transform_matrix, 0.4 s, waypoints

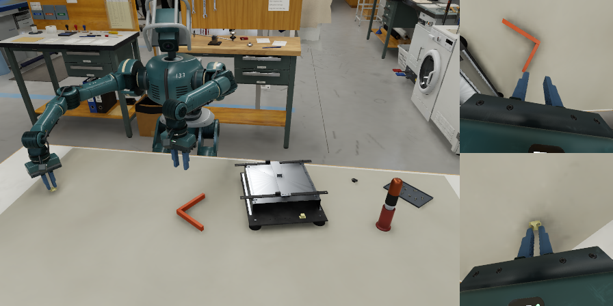R 611 -355 29, 0 0 -100, 80 -60 0, 12. L 614 196 181, 0 1 -100, -30 -95 -1, 30. Base. Camera 1525 526 822, -84 -14 -53, -16 99 -2
right matrix: 0.604 0.797 -0.004 0.611 0.797 -0.604 -0.003 -0.355 -0.004 -0.002 -1.000 0.029; gripper: 0.012
left matrix: 0.954 -0.301 -0.002 0.614 -0.301 -0.954 0.006 0.196 -0.004 -0.005 -1.000 0.181; gripper: 0.030
base: 0.000 0.000 0.000

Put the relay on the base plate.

right matrix: 0.604 0.797 -0.004 0.568 0.797 -0.604 -0.002 -0.356 -0.004 -0.002 -1.000 0.177; gripper: 0.008
